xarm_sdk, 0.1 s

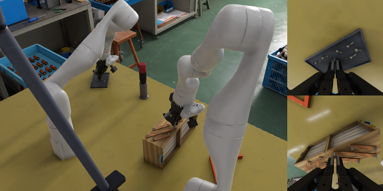R 359 -17 167, 11 29 -95, -94 34 0, 6. L 515 637 30, -5 27 -96, -98 -18 0, 3. Camera -348 -544 945, 57 56 -60, 68 -73 -4
right.set_servo_cartesian([359.2, -16.6, 167.0, -179.8, 18.0, -109.9])
right.set_gripper_position(55)
left.set_servo_cartesian([514.9, 637.1, 30.1, -179.8, 16.1, -79.4])
left.set_gripper_position(26)

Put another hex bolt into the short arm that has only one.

right.set_servo_cartesian([357.8, -17.3, 162.2, -179.8, 18.0, -109.8])
right.set_gripper_position(30)
left.set_servo_cartesian([514.8, 637.1, 29.3, -179.7, 16.0, -79.4])
left.set_gripper_position(36)
